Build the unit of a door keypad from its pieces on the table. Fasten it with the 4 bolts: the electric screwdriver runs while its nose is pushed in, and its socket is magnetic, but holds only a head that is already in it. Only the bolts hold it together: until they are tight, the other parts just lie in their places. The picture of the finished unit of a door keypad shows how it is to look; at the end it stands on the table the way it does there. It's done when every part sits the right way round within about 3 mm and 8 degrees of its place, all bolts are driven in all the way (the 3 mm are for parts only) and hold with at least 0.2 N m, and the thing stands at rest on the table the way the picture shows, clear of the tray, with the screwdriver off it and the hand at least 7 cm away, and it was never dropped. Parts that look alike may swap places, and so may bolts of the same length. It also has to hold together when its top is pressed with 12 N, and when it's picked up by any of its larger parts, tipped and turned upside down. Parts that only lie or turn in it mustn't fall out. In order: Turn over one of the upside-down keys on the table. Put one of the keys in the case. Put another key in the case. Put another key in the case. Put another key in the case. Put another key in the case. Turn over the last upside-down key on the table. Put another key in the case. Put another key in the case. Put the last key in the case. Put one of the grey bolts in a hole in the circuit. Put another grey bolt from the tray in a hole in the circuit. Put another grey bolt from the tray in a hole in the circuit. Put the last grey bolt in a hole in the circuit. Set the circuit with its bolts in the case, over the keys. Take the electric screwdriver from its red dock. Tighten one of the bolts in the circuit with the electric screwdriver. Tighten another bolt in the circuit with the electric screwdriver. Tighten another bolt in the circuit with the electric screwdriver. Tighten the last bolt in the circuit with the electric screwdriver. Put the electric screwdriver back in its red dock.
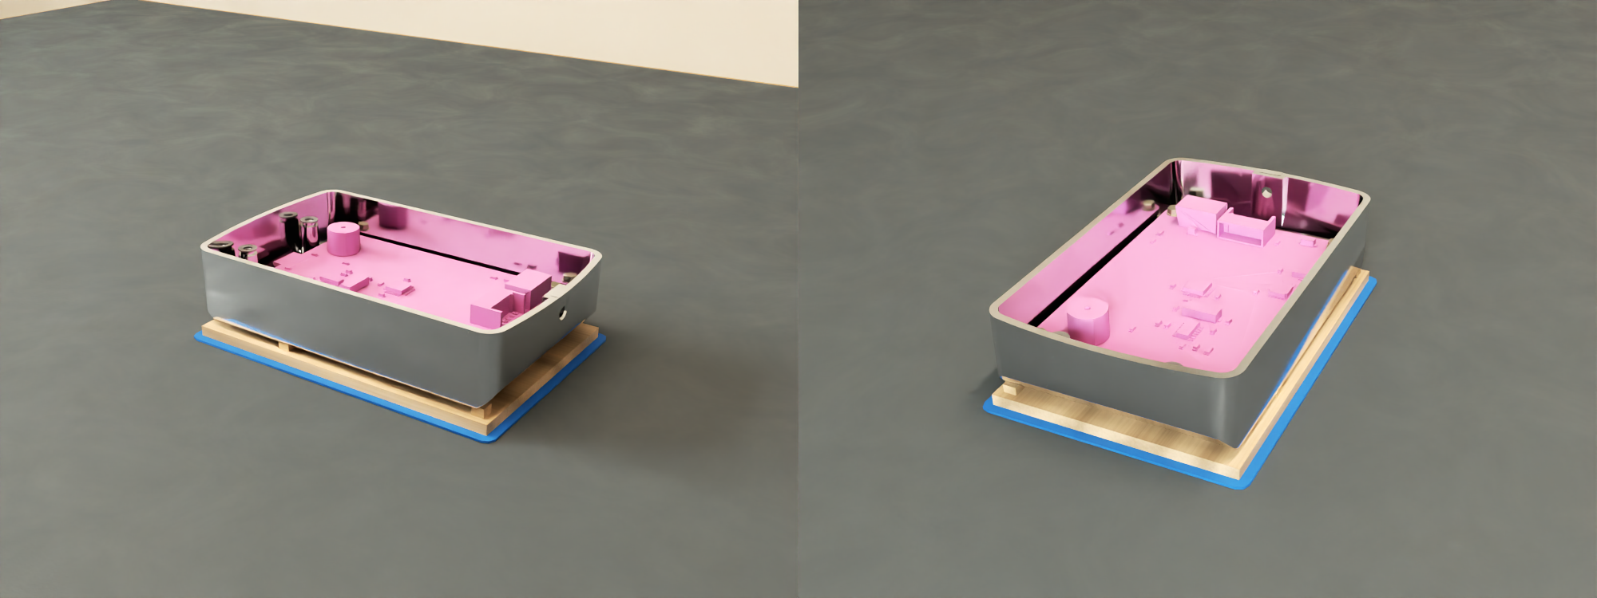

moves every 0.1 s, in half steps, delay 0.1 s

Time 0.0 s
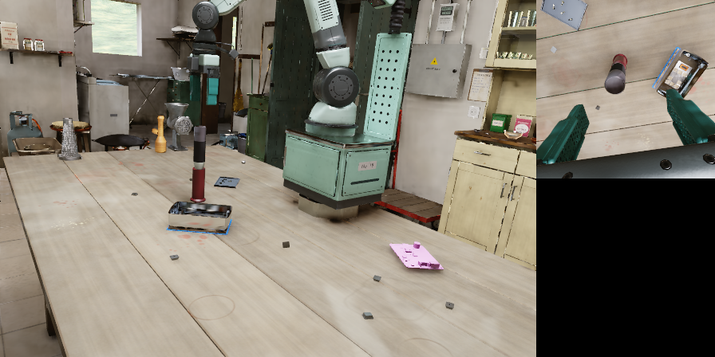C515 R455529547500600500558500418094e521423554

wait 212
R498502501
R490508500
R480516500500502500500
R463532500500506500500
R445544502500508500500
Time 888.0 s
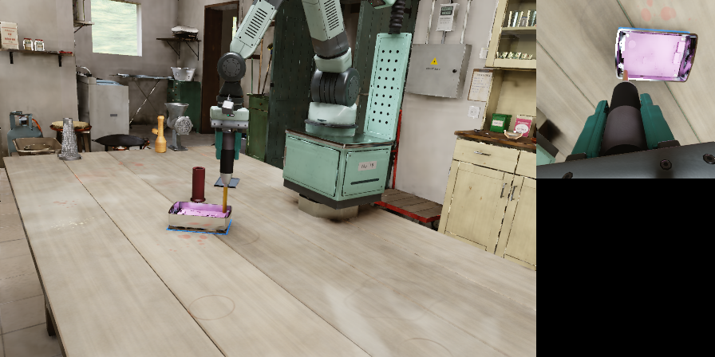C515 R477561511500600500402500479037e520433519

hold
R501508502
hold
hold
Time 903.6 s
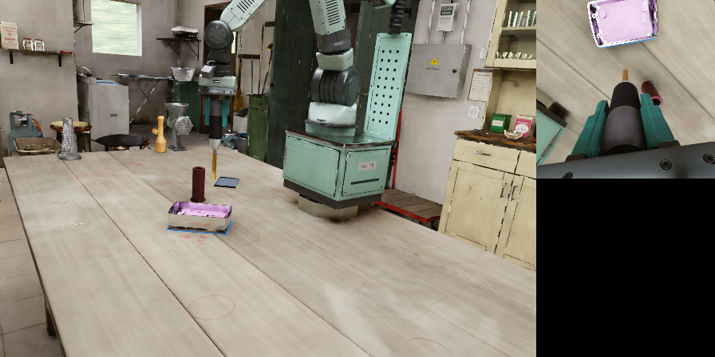C515 R464540533500600500400500506037e524426532

R450472581500530500500
R446476583500530500500
R455492571500524500500
R476522539501514502500
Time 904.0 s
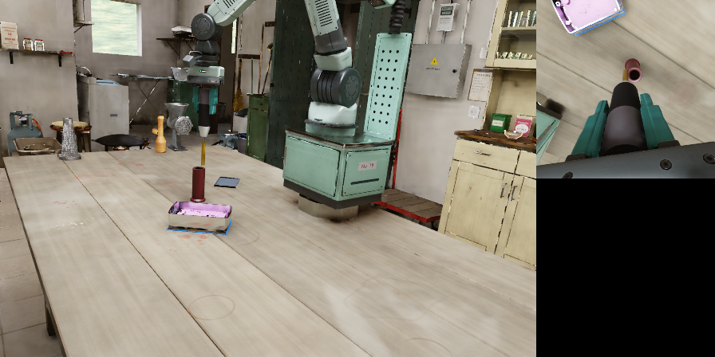C515 R454537551500600500404500528037e517428534

R492542513
R500542500
R500538500
R499540498
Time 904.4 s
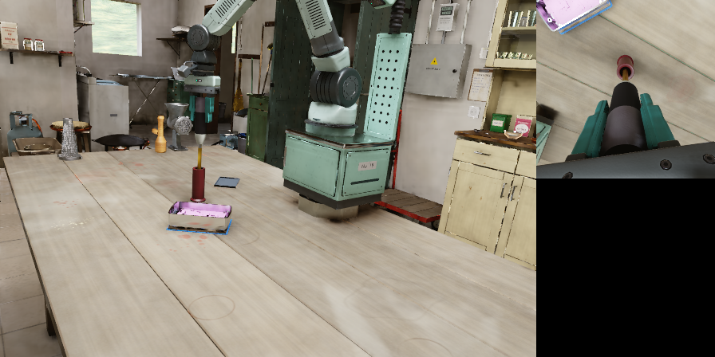C515 R453545552500600500404500528037e511432532

R497548500
R497554500
R501556502
R501554502
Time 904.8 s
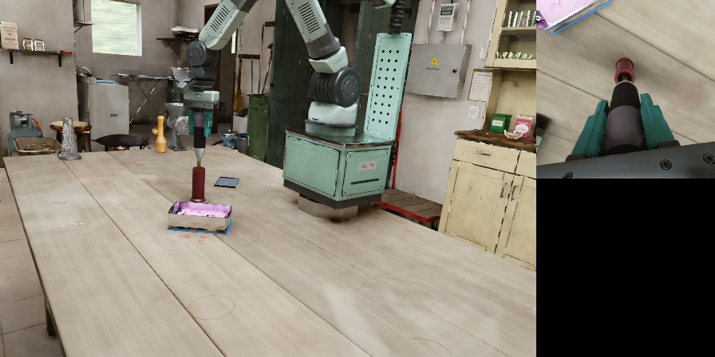C515 R453558552500600500404500528037e503437531

R500544500
R500528500
R502516499
hold
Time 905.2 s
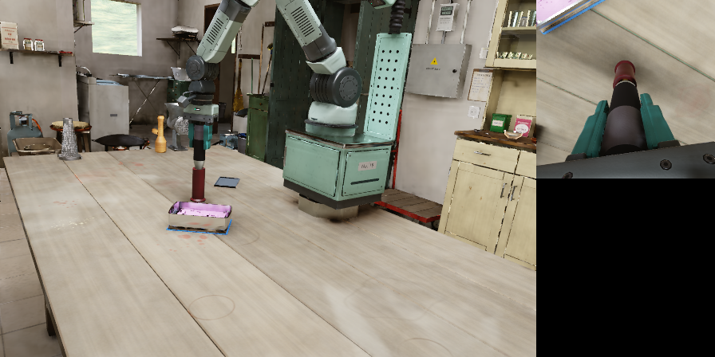C515 R453564551500600500404500528037e498440531

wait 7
R500500503502500499518
hold
hold
R500500500
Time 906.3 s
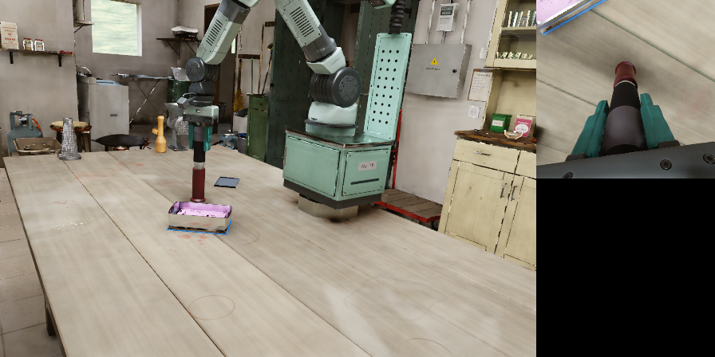C515 R453565552500600500404500528048e498441531

hold
hold
R500496500
R500486500
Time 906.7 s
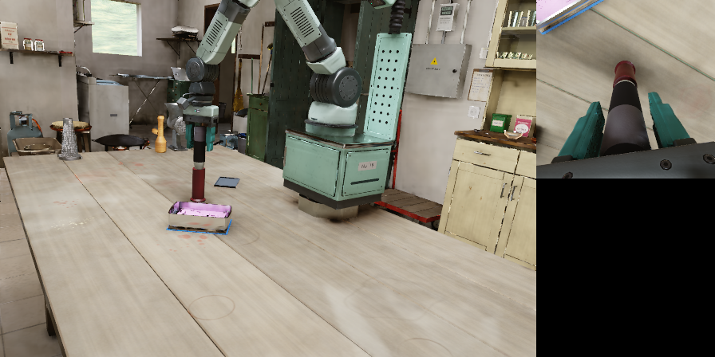C515 R453565551500600500404500528055e498441531

R500468500500500500506
R500442500
R500422500500500500505
R500412500
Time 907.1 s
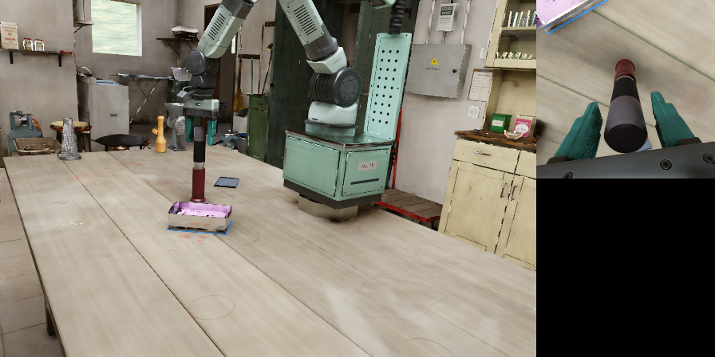C515 R453556551500600500404500528061e505435531

R500418500
R500440500
R501468502e519492499
R500486500
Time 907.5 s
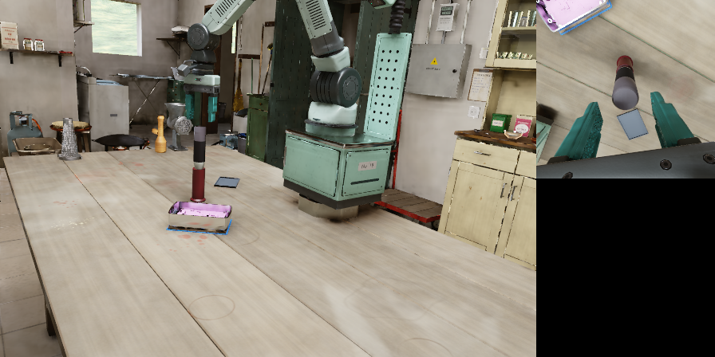C515 R453541551500600500404500528060e514430533

R500496500
hold
hold
hold
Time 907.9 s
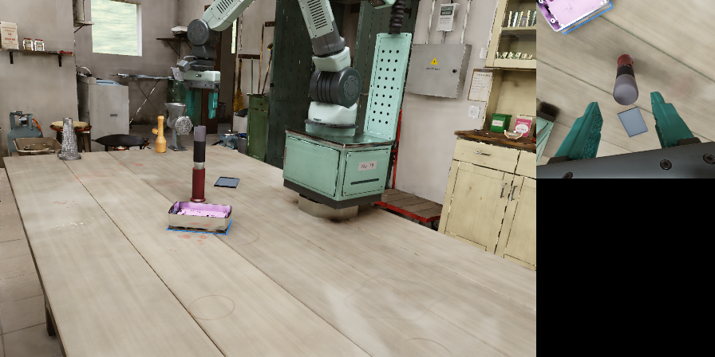C515 R453540552500600500404500528060e514430532

hold
hold
hold
hold
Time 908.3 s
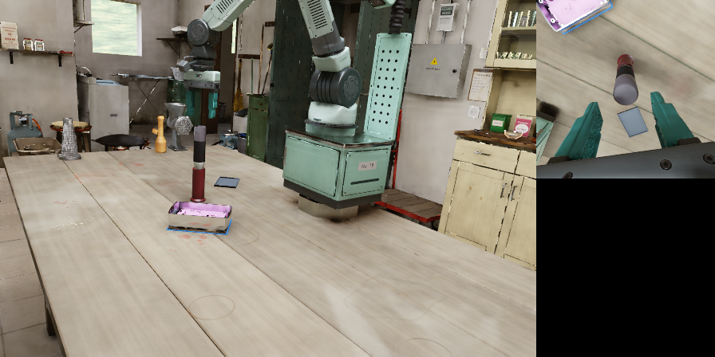C515 R453540552500600500404500528060e514430532

hold
hold
hold
hold
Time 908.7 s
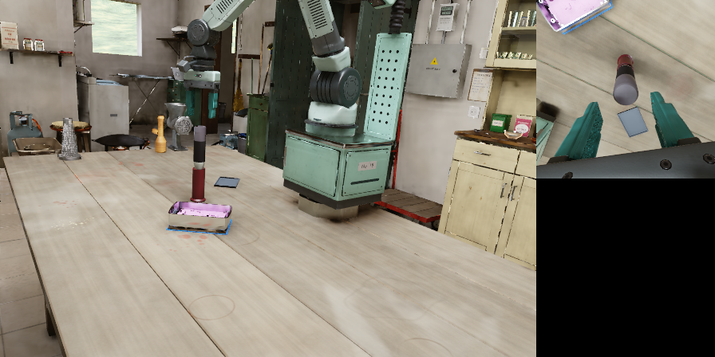C515 R453540552500600500404500528060e514430532

done
